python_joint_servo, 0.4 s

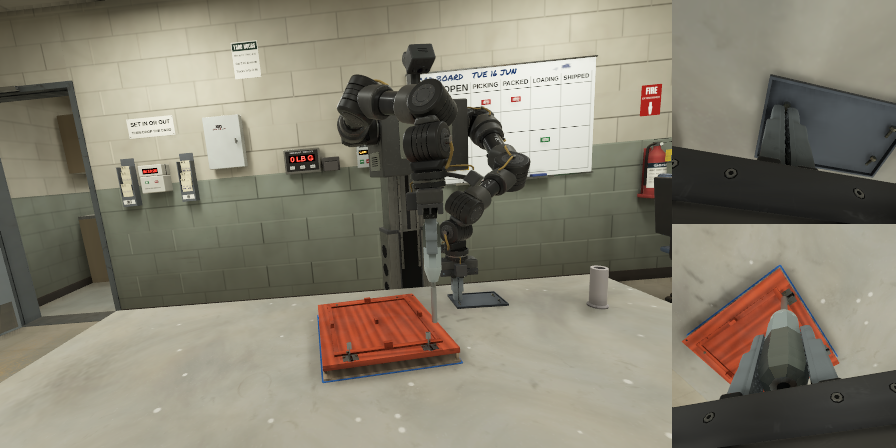R joints 97 16 -122 51 -69 24 65, 671 -279 260, 0 0 -100, 89 -46 0, 34. L joints 59 -12 -101 60 -71 -24 147, 416 -65 15, 0 0 -100, 24 97 0, 2. Torso joints 848. Base. Camera 1255 -586 428, -97 18 -16, 20 98 -9
right.servo_j([1.688, 0.275, -2.134, 0.883, -1.208, 0.420, 1.130])
right.gripper.move(0.034)
left.servo_j([1.023, -0.208, -1.767, 1.049, -1.231, -0.423, 2.564])
left.gripper.move(0.002)
torso.move(0.848)
base.move(0.000, 0.000, 0.000)

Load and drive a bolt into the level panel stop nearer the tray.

right.servo_j([1.695, 0.281, -2.129, 0.898, -1.211, 0.413, 1.135])
right.gripper.move(0.024)
left.servo_j([1.047, -0.203, -1.784, 1.088, -1.236, -0.408, 2.600])
left.gripper.move(0.003)
torso.move(0.846)
